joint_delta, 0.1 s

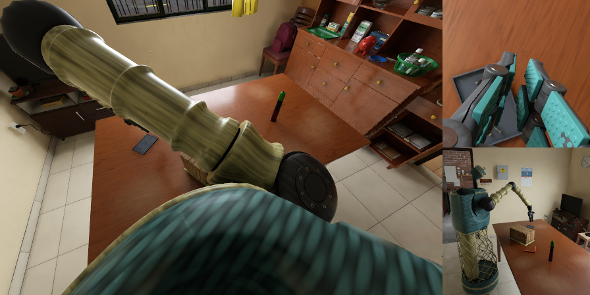R joints 114 -14 -14 79 0 -45 113, 847 -258 141, -11 -34 -94, -95 30 0, 13. Torso joints 739. Base. Head -50 54. Camera 98 -55 818, 38 -45 -81, -76 -65 0

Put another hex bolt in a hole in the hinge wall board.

R459494477442514441583500
